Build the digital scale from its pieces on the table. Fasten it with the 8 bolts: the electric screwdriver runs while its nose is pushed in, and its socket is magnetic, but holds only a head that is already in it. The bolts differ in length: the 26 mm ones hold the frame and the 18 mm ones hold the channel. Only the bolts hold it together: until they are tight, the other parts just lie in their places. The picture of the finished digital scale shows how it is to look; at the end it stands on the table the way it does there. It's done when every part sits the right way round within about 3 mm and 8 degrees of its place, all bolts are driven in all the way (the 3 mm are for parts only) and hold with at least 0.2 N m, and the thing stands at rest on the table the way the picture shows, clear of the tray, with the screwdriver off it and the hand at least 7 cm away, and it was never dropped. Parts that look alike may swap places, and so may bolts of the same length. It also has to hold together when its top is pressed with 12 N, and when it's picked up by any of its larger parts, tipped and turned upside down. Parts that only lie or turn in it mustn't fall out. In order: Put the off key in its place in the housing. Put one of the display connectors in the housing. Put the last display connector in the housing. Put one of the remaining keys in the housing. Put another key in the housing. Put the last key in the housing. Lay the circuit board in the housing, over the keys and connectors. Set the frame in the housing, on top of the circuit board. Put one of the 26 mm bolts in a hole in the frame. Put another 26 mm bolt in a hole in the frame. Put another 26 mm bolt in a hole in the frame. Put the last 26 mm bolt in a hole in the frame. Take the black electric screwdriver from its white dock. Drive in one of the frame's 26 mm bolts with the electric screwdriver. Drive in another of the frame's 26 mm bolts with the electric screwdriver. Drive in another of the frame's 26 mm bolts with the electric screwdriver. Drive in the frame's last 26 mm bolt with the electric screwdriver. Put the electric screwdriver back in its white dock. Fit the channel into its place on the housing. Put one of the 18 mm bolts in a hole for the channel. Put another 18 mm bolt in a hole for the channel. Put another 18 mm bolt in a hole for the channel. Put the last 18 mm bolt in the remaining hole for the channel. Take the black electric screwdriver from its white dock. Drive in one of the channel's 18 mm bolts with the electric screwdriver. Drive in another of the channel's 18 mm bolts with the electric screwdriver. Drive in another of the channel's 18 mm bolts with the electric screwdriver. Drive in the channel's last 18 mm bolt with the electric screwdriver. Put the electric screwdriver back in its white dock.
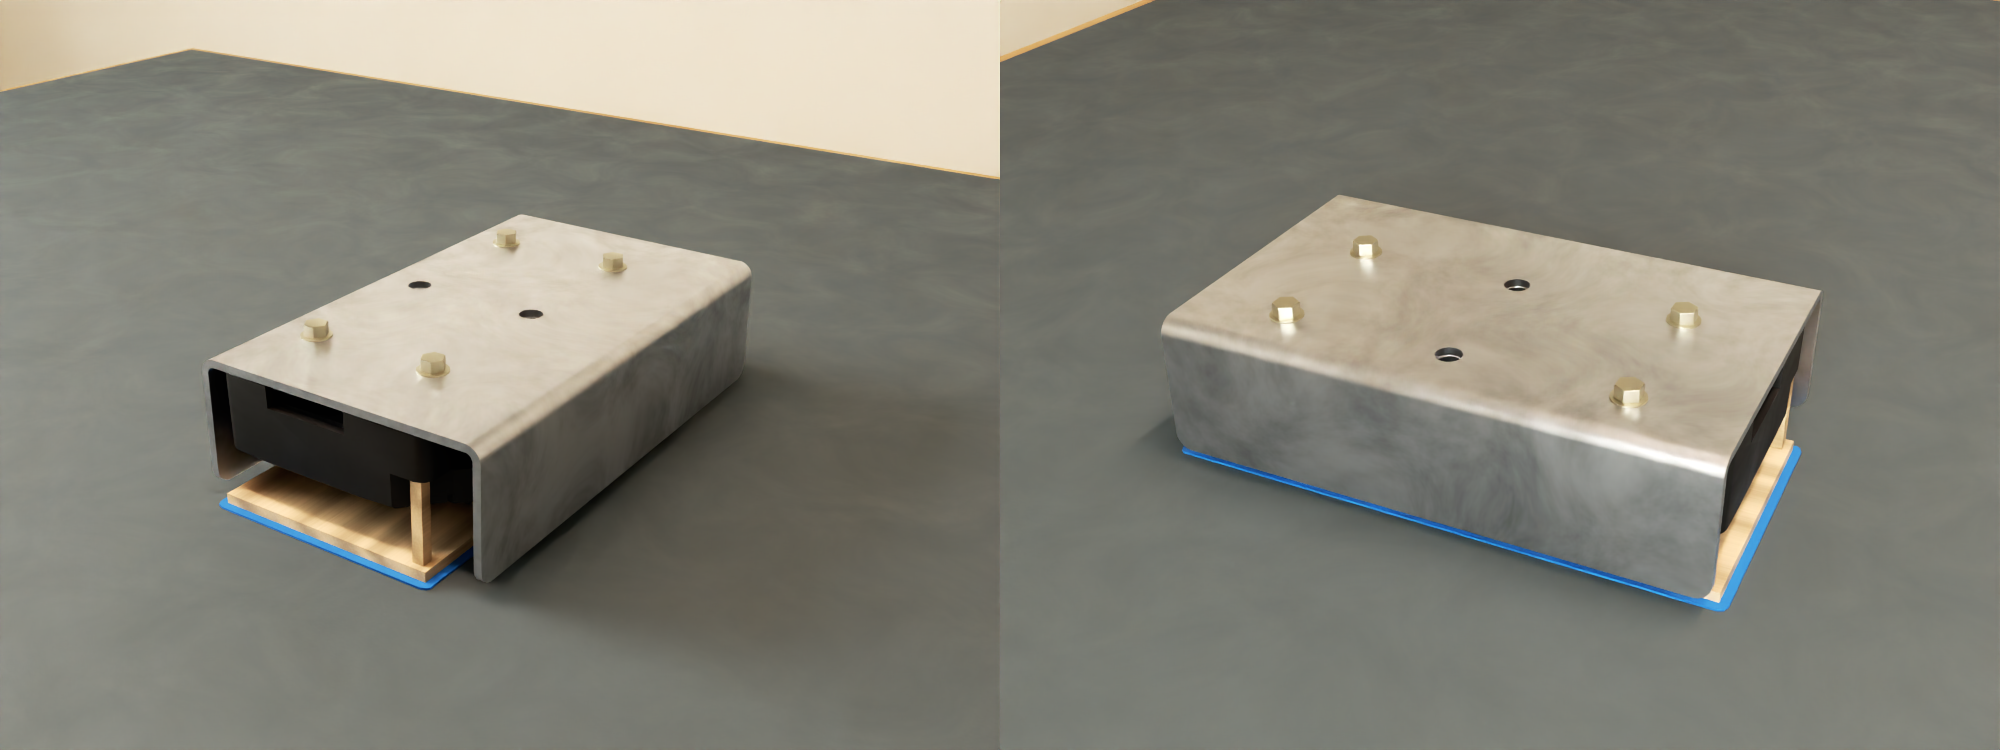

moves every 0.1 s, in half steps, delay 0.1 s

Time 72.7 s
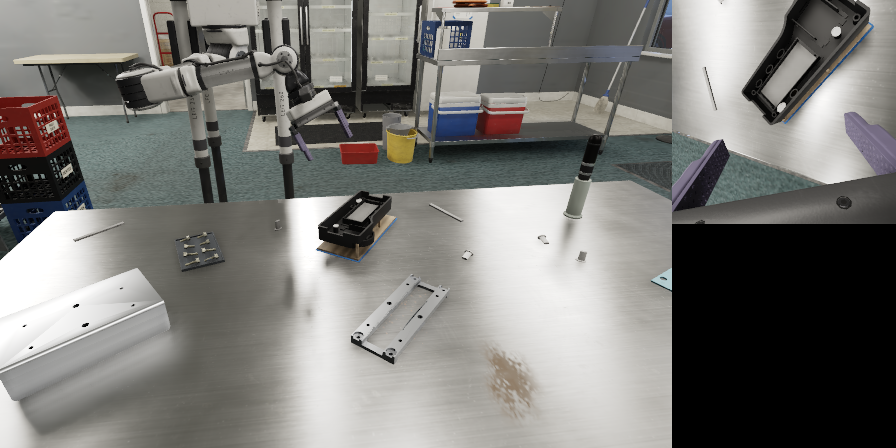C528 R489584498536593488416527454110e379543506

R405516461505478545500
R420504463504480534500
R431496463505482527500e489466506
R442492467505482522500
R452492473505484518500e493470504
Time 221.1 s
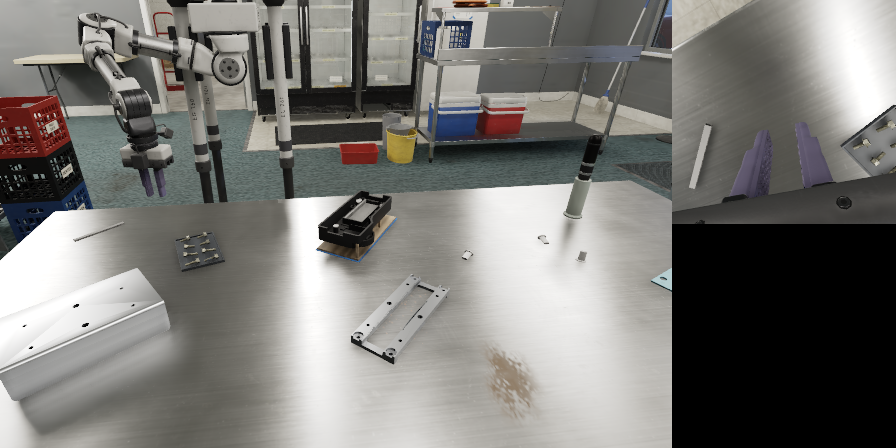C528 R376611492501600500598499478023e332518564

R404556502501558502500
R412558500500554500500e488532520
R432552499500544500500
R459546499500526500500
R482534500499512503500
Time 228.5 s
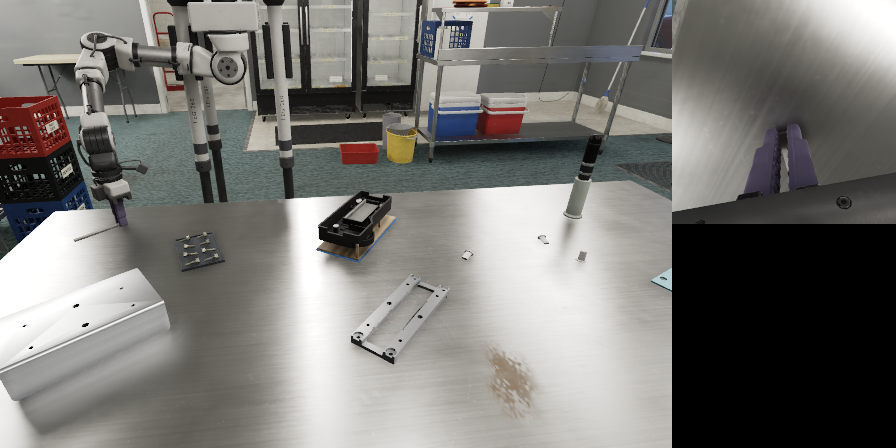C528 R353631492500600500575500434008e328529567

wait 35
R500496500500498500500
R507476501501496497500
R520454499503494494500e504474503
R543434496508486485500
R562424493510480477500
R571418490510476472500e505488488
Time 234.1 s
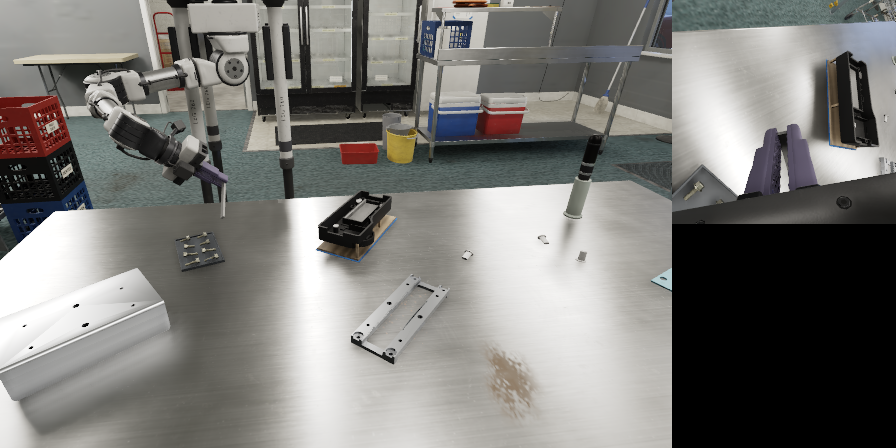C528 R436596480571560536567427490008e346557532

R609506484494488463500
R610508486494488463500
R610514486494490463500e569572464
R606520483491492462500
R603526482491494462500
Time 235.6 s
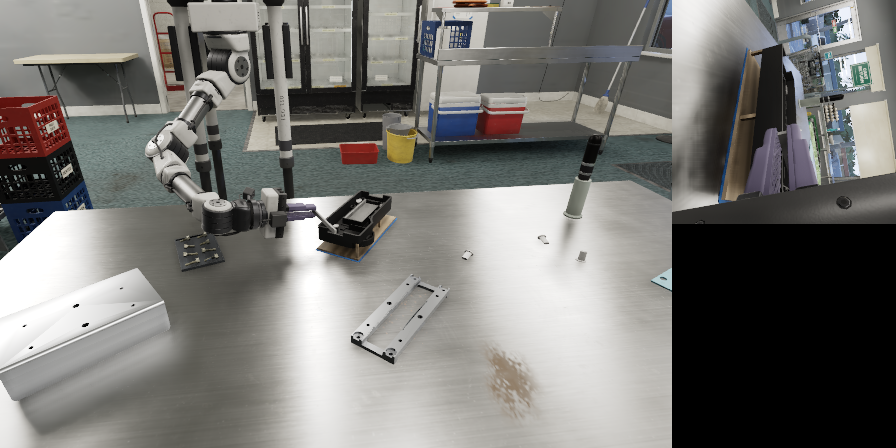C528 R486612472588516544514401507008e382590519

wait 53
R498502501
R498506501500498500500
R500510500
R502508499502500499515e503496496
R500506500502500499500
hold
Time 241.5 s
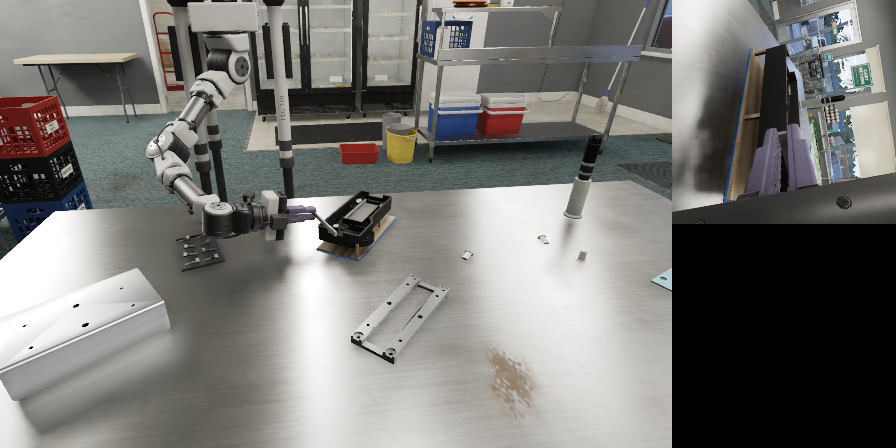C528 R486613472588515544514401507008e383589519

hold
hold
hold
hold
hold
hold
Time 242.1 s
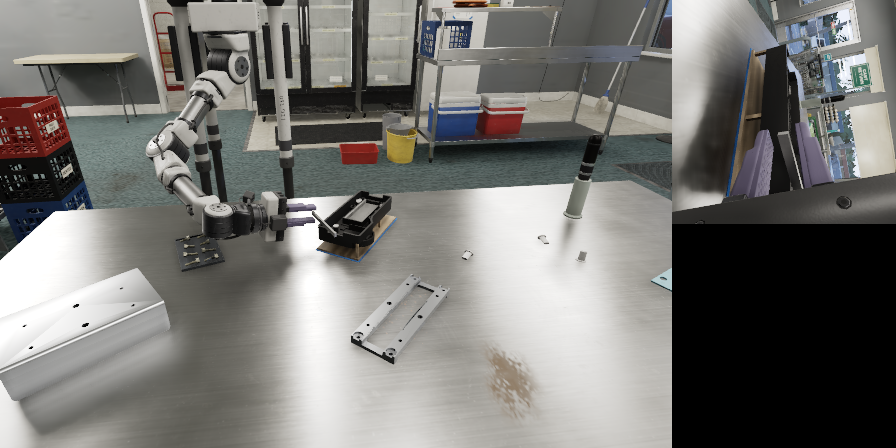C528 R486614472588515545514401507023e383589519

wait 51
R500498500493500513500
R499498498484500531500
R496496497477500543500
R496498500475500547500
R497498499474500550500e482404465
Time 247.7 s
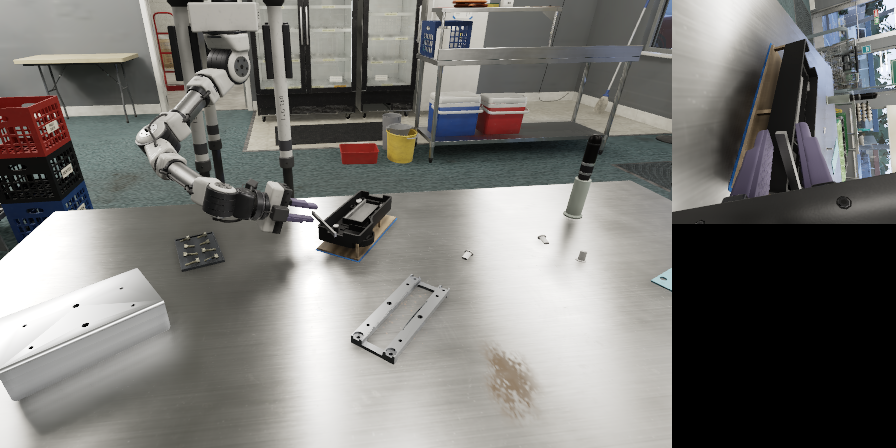C528 R485613472580544541539410520023e378578514

R499498498475500551496
R498496496475500551500
R500496496474500550500e522392464
R503496489474498550500
R508498485475498551500
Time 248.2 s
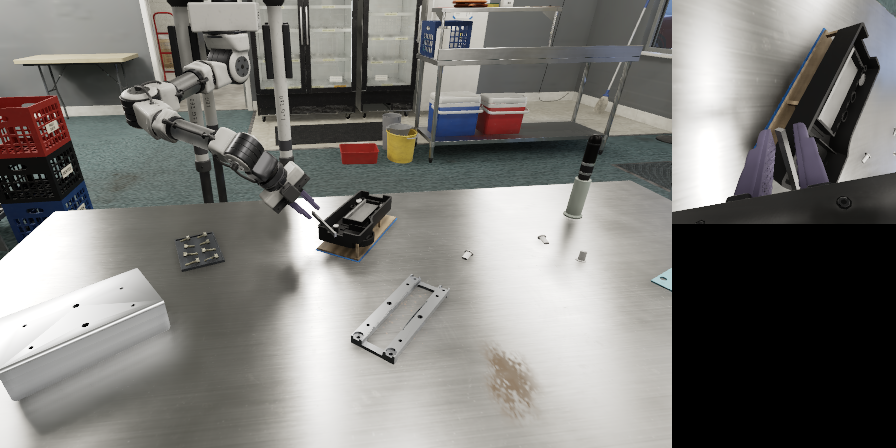C528 R485613471551582526573443537019e381550505

R514500475475500551500
R516500467474500550500e596416473
R519498463475500547500
R520498465476500544500
R516502474482500534500
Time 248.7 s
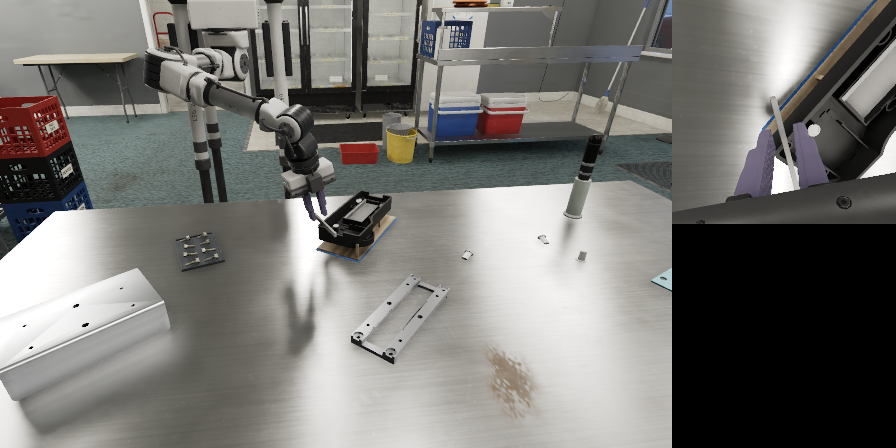C528 R490613463511599506588488545019e405532499

R511502483487500523500
R504504491495500512500
R501506497498500505481
hold
hold
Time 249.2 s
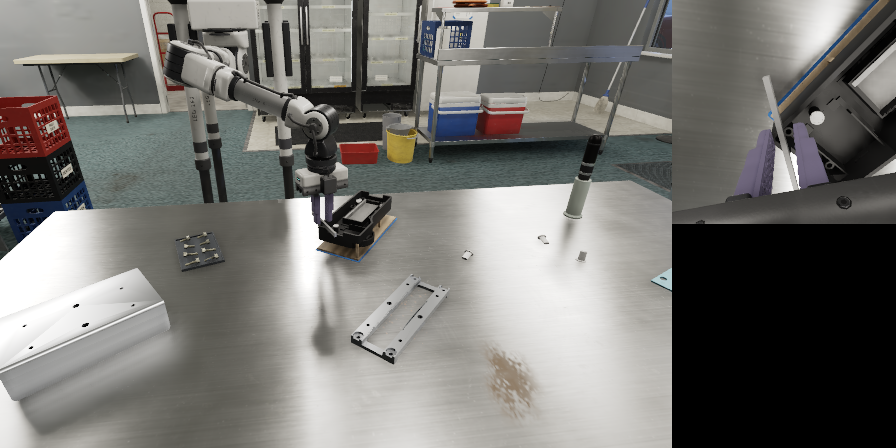C528 R491613461500600500589500546019e413530498

hold
hold
hold
hold
hold
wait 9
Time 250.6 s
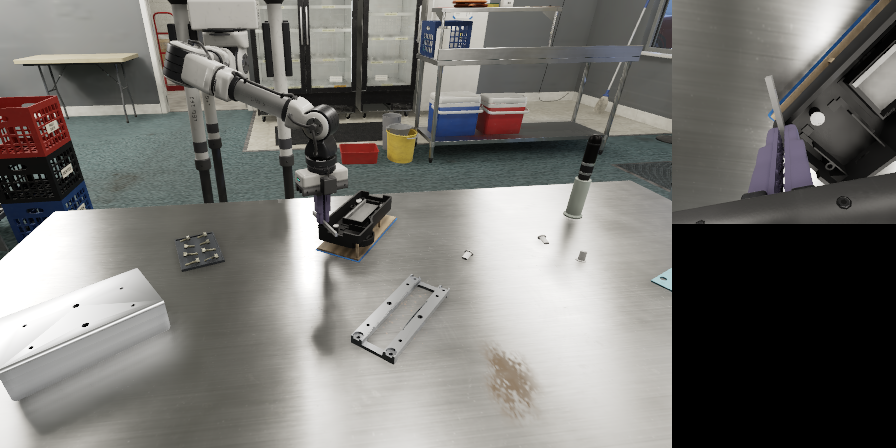C528 R491613461500600500589500546004e413530498

hold
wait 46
R505496504500504500500
R514488511500512500500
R532484522498526501500
R553490540496546502500
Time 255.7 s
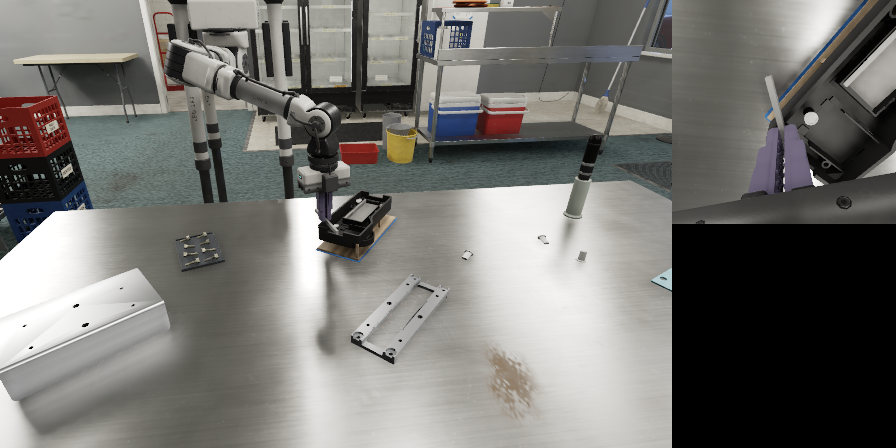C528 R494611463500600500593500537004e415529498

R569498554496562502500e556486503
R577500561496568502500
R580500562496570500500e568486510
R577500561496570500500
R569500554497564499500
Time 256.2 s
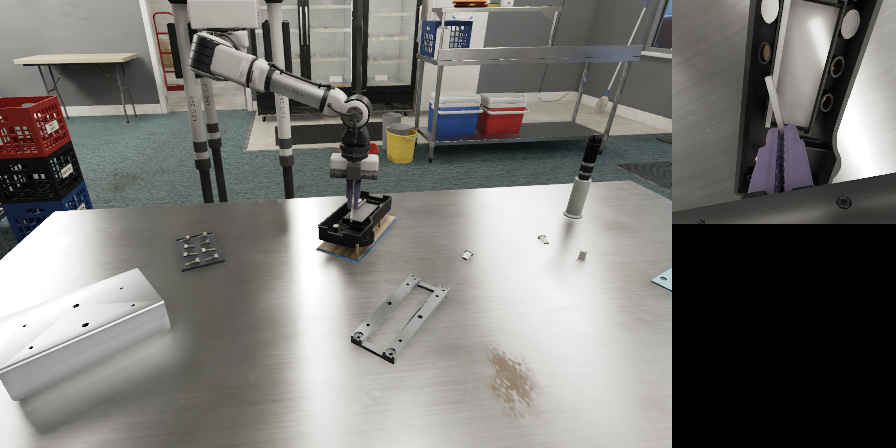C528 R513611478497600497598502479004e431526500

R554504544497550499500
R536512531497534499500e536500508
R519516515499518498500
R507516505
R501516502500502500500
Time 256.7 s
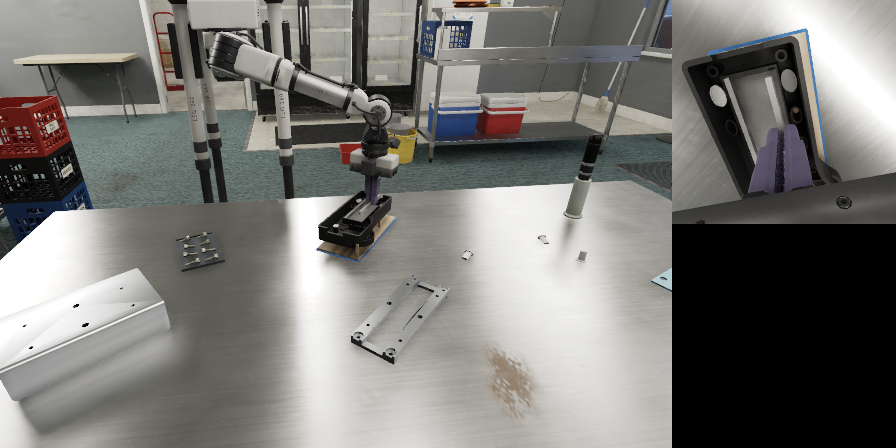C528 R522614485497600497588501453004e439527502

R500510500
hold
hold
R500500500
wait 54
R500504500
R499506498
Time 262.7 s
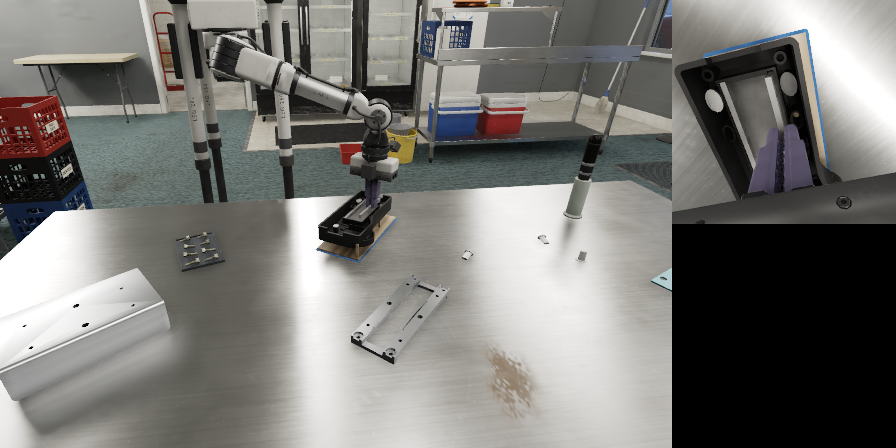C528 R522615485497600497588501453004e440528502

R499506498
R499506498
hold
R502504499
R504502500
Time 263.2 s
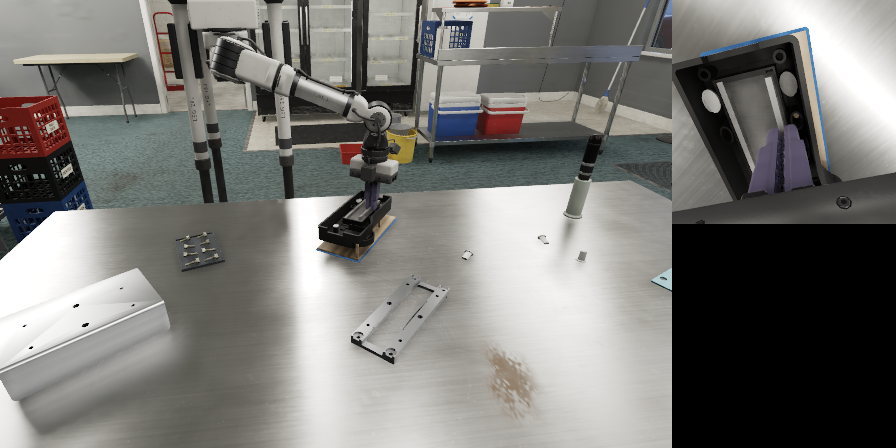C528 R522617485497600497588501453004e440529502

R504502500
hold
R500500500
R501500502
R502500504
R503498505
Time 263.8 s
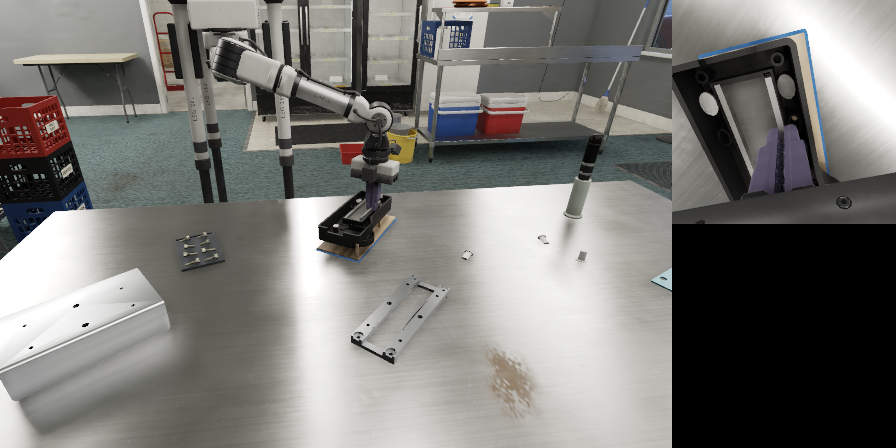C528 R523617485497600497588501453004e440529502

R503500505
hold
R503502505504500498500
R503502505505500497500
R501502502
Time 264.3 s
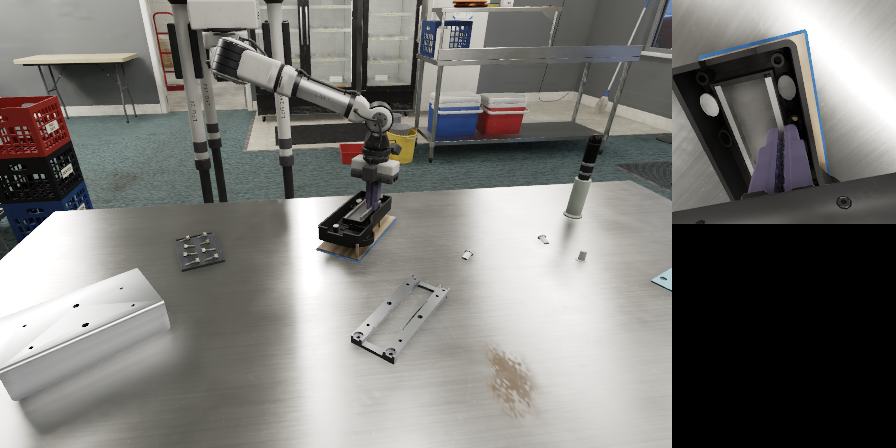C528 R523617486497600497588501453004e440529502

R499502503
hold
R498502501502500499500
R498502501
hold
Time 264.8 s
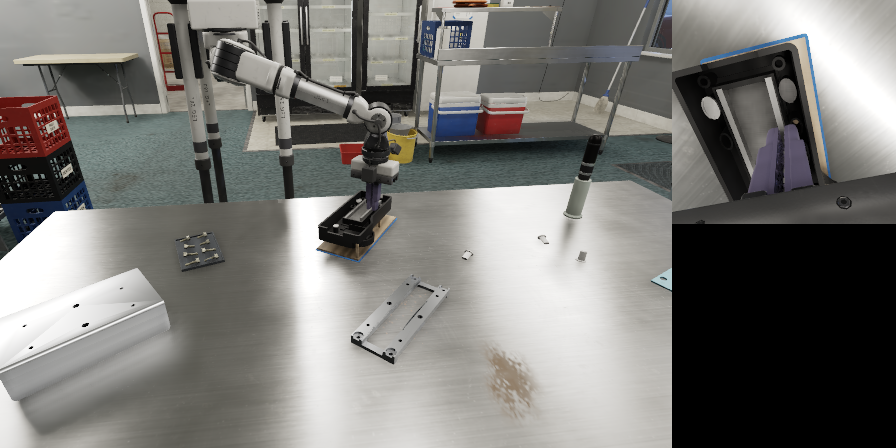C528 R523618486498600499588501453004e439530501

R502500499
hold
R503502501
R500502500502500499500
hold
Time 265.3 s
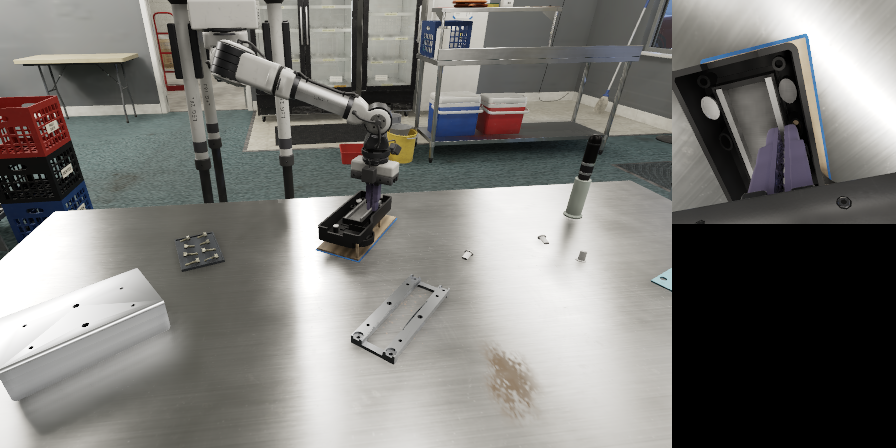C528 R523618486498600499588501453004e440530501

R500502500502500499500
hold
hold
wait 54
R500500500500500500514
R500500500500500500506
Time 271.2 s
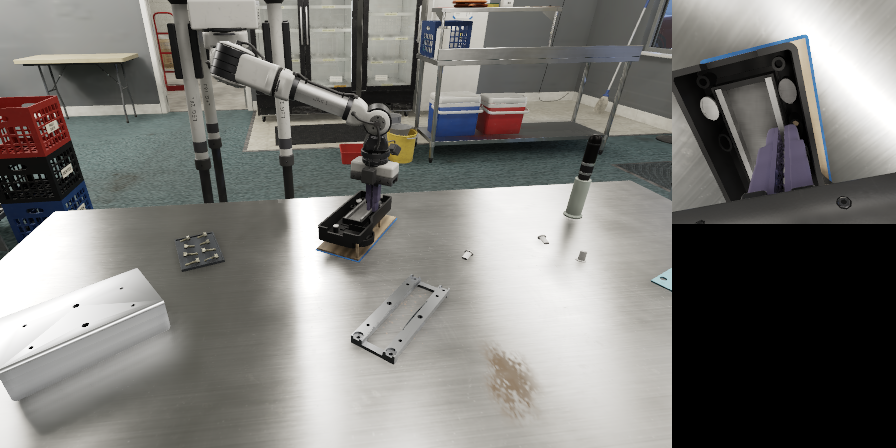C528 R523618486499600500588501453004e439531501

hold
hold
R497496499
R492492497
R487492496499500498500
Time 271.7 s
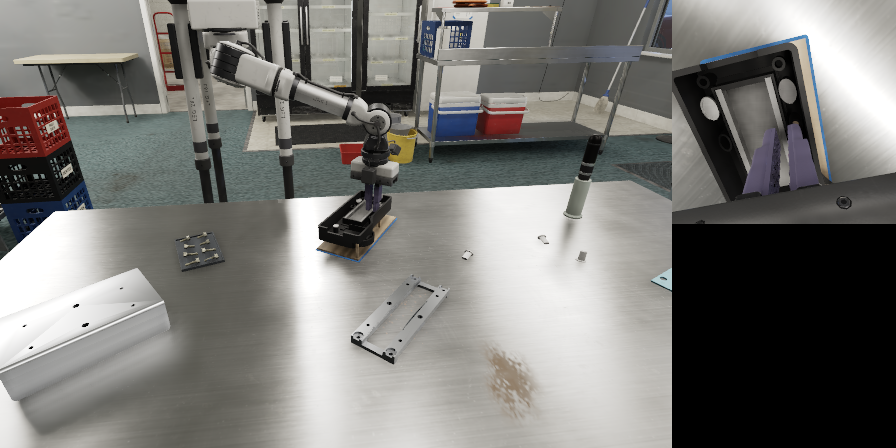C528 R522618486499600500588501453009e439530501

R485498497e483490498
R487504498
R494508497
R497508499
R500506500
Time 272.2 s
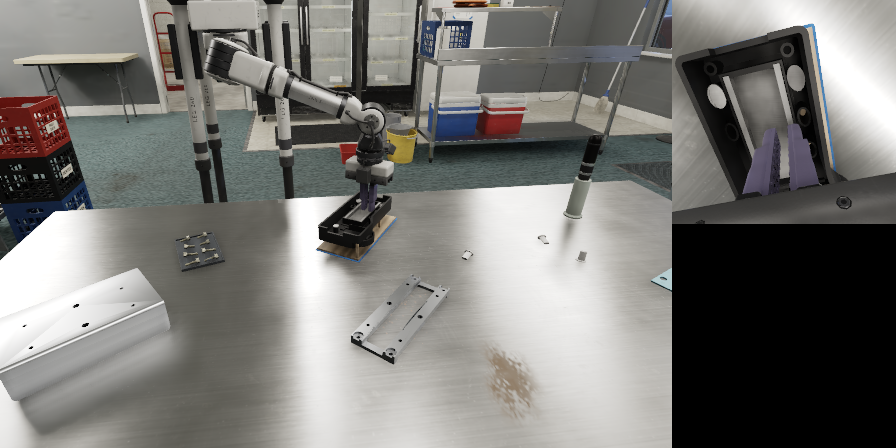C528 R520618485499600500588500453009e436530501

R500504500
hold
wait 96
R500498500500498500500
R498478501497490499500
R498458501493476499500
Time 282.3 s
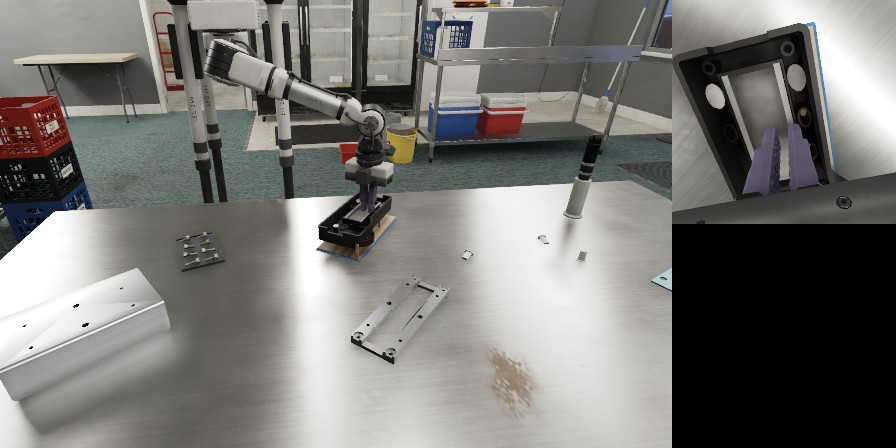C528 R520618485500600500589500454009e435529501

R498446501488454502500e491458505
R500448500483436502524
R500460500482426505500e491462505
R497472499481426507500
R495482498480426510500
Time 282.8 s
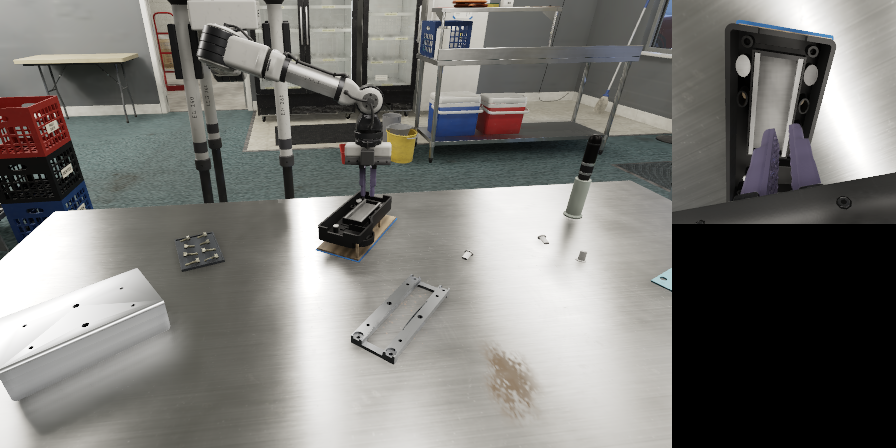C528 R519606485501599487600499502026e433519502

R493488499480426513500e492476506
R491492500479428516500
R494494501480428517500e499474507
R494496501479428520500
R494500501478430523500e494502497
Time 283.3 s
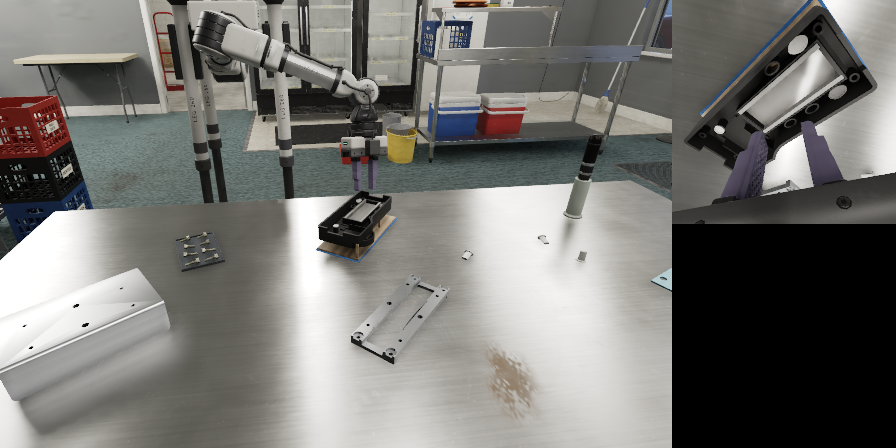C528 R517603485503595470577517562033e432513503

R494502501479430524500
R495502498479434524500
R496502500482444523500
R496502502487460518500e496512497
R498502501492478511500
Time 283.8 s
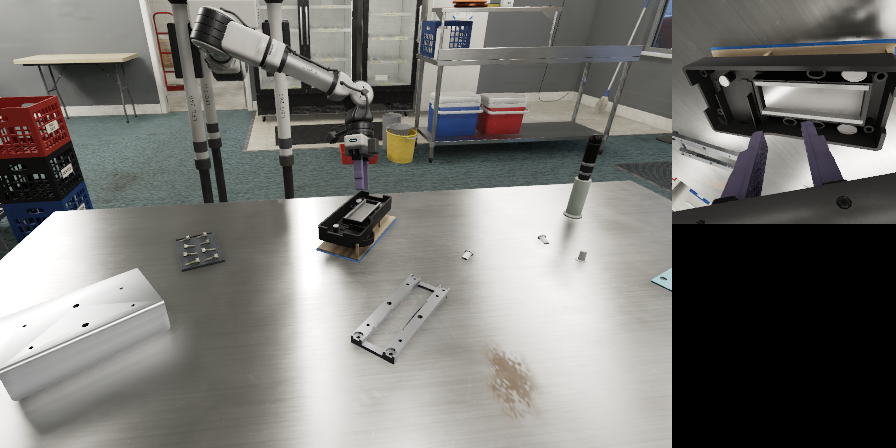C528 R516604485505590456527541587033e431514503

hold
hold
hold
R500500500
hold
hold
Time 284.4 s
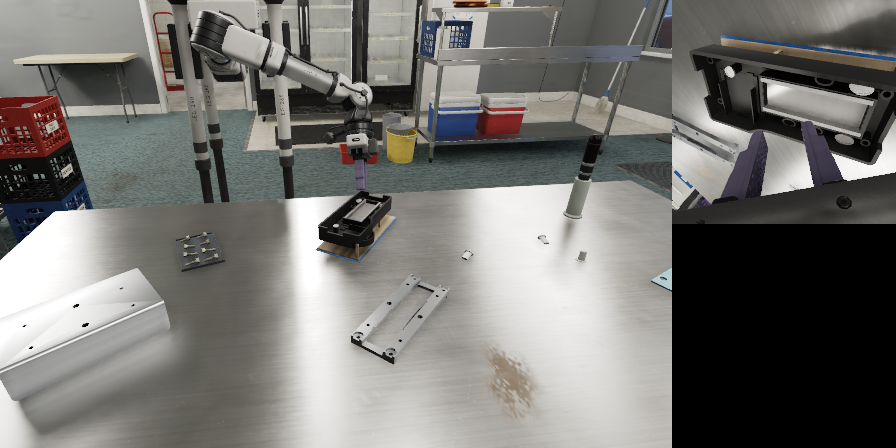C528 R516604485505589454520544587033e431515502

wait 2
B501503500
B502507500
B503511500
B504515500
B505519500
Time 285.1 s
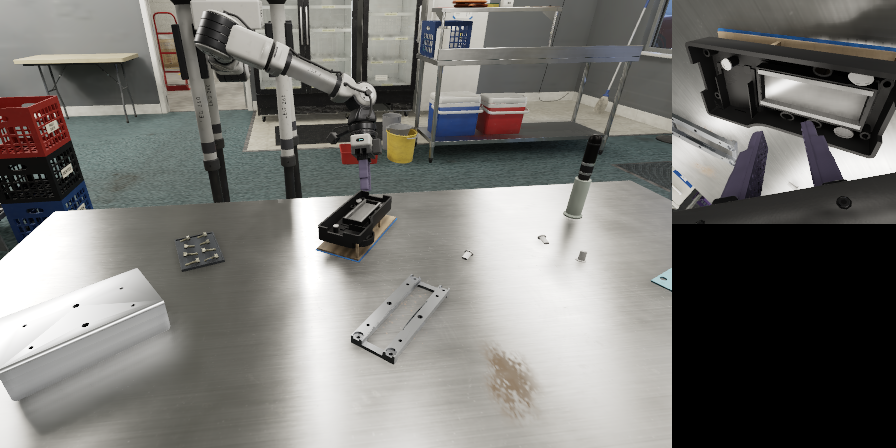C528 R520604484506589454520544587033e435515502

B506523500
B507526500
B509529500
B509532500
B510535500
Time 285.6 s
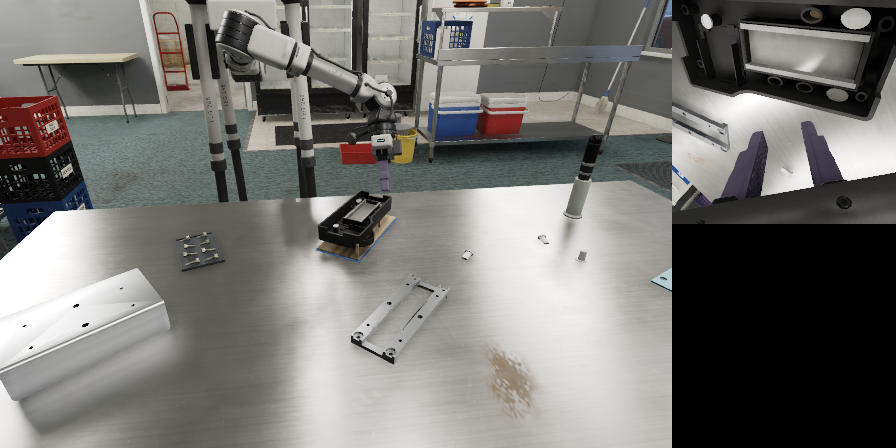C528 R534604482506589454520544587033e449515499

B510537500
B511540500
B512542499
B513543499
B513544500
